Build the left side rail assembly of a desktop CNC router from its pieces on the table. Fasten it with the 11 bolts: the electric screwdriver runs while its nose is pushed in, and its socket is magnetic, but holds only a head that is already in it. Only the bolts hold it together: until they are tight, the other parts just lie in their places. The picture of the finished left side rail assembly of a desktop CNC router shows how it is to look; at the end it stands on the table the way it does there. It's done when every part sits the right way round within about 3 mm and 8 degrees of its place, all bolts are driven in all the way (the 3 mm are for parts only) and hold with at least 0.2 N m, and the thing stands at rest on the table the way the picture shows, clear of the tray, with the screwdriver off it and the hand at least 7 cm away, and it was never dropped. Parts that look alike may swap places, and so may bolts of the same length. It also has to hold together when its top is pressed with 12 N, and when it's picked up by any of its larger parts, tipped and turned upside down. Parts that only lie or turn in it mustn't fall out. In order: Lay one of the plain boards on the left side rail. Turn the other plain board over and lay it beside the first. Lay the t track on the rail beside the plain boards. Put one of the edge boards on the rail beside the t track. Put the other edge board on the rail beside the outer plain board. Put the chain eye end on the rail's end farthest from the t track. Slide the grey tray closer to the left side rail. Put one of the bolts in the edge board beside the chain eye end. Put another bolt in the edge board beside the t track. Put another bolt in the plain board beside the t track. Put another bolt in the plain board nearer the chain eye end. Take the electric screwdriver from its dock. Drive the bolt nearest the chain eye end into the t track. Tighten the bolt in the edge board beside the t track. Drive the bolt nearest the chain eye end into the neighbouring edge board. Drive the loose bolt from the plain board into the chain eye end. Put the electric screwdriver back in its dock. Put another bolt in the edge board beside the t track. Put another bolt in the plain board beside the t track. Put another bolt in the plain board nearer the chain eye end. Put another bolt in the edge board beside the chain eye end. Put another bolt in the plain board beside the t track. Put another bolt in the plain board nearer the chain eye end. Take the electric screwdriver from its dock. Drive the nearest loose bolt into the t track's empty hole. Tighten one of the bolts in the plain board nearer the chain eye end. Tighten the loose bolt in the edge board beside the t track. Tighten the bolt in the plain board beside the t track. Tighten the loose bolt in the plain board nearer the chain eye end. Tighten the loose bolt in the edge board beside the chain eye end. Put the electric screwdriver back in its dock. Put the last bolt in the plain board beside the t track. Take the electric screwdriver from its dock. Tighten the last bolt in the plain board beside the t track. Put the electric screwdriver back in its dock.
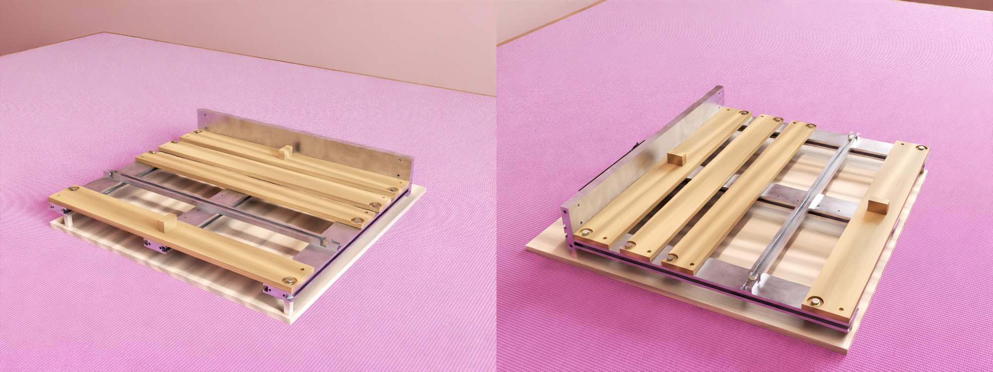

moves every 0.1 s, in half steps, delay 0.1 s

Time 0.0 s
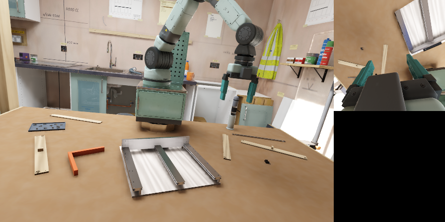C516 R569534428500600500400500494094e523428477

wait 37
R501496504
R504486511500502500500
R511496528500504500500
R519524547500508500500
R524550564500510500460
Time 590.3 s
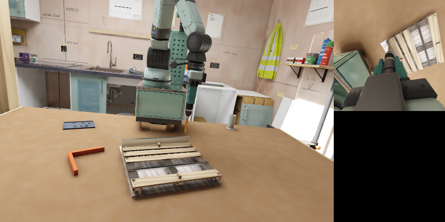C516 R532544445500600506499506400031e492421477

R607490507498536499500
R605490520498538501500
R601488536498540501500
R590490554498540501500
R579490568498538501500
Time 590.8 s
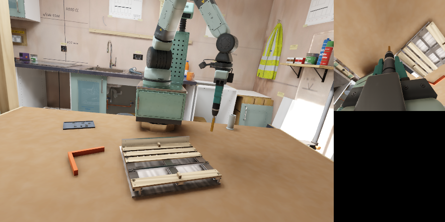C516 R560541450502600503464504407031e507424475

R572488578499538498500
R566488586499536498500
R559490591500534500500
R555490590501532502500
R554490594500534500500
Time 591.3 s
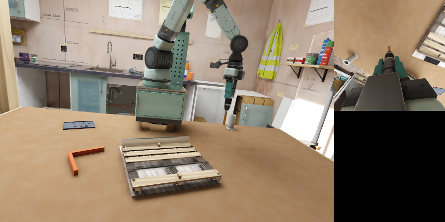C516 R578539473502600502435503424031e519423485

R553492592498532501500
R554490594498532501500
R553490597500532500500
R551490597500530500500
R551490599501530502500
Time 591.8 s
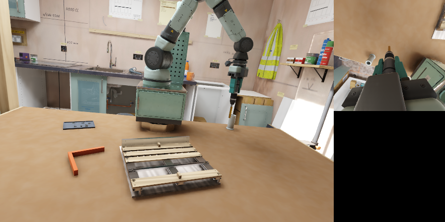C516 R592536498502600500415501447031e528424496

R551490597500530500500e539516532
R549494598500528500500e541522519
R546496595500528500500e546526515
R545506591500528500500e550532518
R539524578500524500500
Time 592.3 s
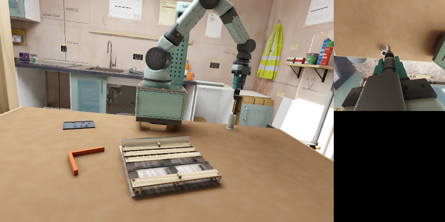C516 R605535524501600498404500471031e540429503

R530548562502518499500
R515572529502510499500
R506580505
R499572498
R498558499
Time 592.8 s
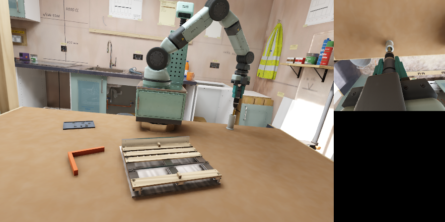C516 R611551535500600499402500482031e553439509

R498542501
R500526500
hold
hold
hold
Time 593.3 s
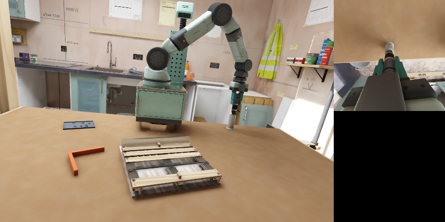C516 R610560535501600499402500482031e558444510

hold
hold
hold
R499500502
R499500504
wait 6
R500500500
hold
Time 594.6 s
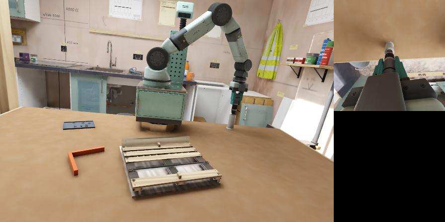C516 R610560535501600499402500482031e558444510

R500502500
hold
R500502500
hold
hold
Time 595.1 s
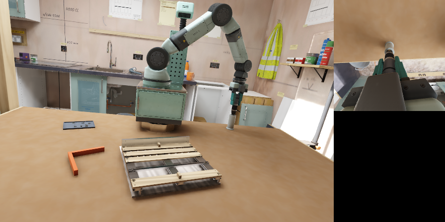C516 R610561535501600499402500482031e558444510

R500500500
R500502500
hold
R500500500
R500502500
hold
